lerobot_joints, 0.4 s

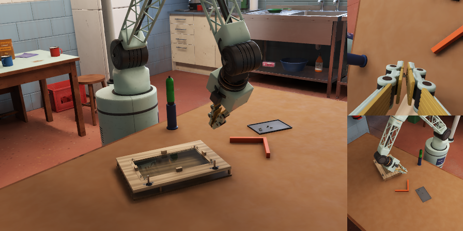R joints 76 42 103 11 71 76, 223 -546 96, 3 61 -79, 36 -74 -56, 6. Torso joints 5. Base. Camera -255 -1656 574, 26 90 -35, 95 -30 -5
{"j1.pos": 76.4, "j2.pos": 42.2, "j3.pos": 103.3, "j4.pos": 10.6, "j5.pos": 71.2, "j6.pos": 76.1, "grip.pos": 3, "t1.pos": 5.3, "forward.pos": 0.0, "left.pos": 0.0, "turn_left.pos": 0.0}

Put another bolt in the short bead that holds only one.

{"j1.pos": 80.5, "j2.pos": 38.2, "j3.pos": 107.2, "j4.pos": 6.1, "j5.pos": 64.7, "j6.pos": 89.9, "grip.pos": 3, "t1.pos": 5.3, "forward.pos": 0.1, "left.pos": 0.1, "turn_left.pos": 0.0}
